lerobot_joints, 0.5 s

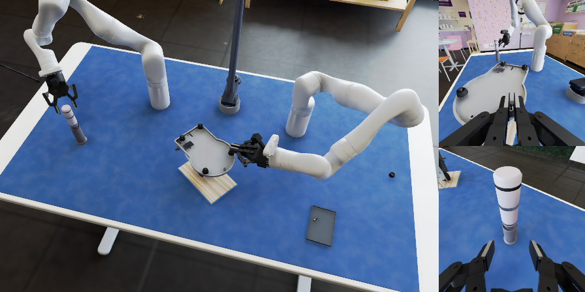R joints -64 44 27 101 -54 86 -21, 313 -647 147, 59 49 -64, 64 -77 0, 58. L joints -47 62 -64 110 -24 51 117, 401 112 233, -25 -92 -30, -97 26 0, 6. Camera 1166 220 1309, -57 -13 -81, -24 97 2
{"right_j1.pos": -64.5, "right_j2.pos": 44.5, "right_j3.pos": 26.5, "right_j4.pos": 101.3, "right_j5.pos": -53.6, "right_j6.pos": 86.3, "right_j7.pos": -21.3, "right_grip.pos": 68, "left_j1.pos": -46.9, "left_j2.pos": 62.2, "left_j3.pos": -63.8, "left_j4.pos": 109.8, "left_j5.pos": -23.5, "left_j6.pos": 51.2, "left_j7.pos": 116.8, "left_grip.pos": 8}

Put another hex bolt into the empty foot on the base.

{"right_j1.pos": -64.5, "right_j2.pos": 44.5, "right_j3.pos": 26.5, "right_j4.pos": 101.2, "right_j5.pos": -53.6, "right_j6.pos": 86.4, "right_j7.pos": -21.2, "right_grip.pos": 68, "left_j1.pos": -46.7, "left_j2.pos": 62.6, "left_j3.pos": -63.7, "left_j4.pos": 110.1, "left_j5.pos": -23.4, "left_j6.pos": 50.5, "left_j7.pos": 117.1, "left_grip.pos": 7}
